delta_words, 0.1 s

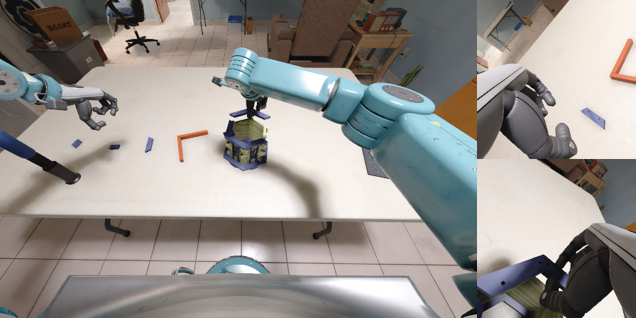R 62 375 454, 0 100 0, 63 0 78, 7, tips 18 32 107, 18 62 108, 6 44 64. L -394 333 374, 0 100 0, -19 0 -98, 19, tips 17 -24 106, 17 -71 108, 6 -44 74. Base. Head 0 55. Camera 524, 0 82 57, 100 0 0

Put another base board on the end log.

R down 15 away 1 tipaway 0 close 7t500504498i501496498m500500501 L right 0 close 1t500500500i500500500m500500500 B500500500
